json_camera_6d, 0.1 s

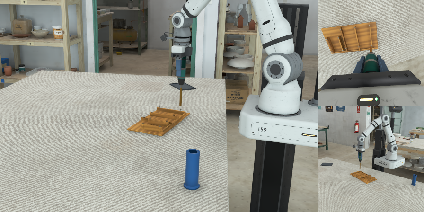R 95 -146 1740, -1 95 30, 44 -26 86, 35. Base. Camera 1335, 1 -95 -30
{"arm": {"position": [0.095, -0.146, 1.740], "rotation": [-0.898, -0.140, 0.417, 0.440, -0.263, 0.859], "gripper": 0.035}, "base": [0.000, 0.000, 0.000]}

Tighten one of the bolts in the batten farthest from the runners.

{"arm": {"position": [0.095, -0.147, 1.743], "rotation": [-0.898, -0.143, 0.416, 0.439, -0.266, 0.858], "gripper": 0.000}, "base": [0.000, 0.000, 0.000]}
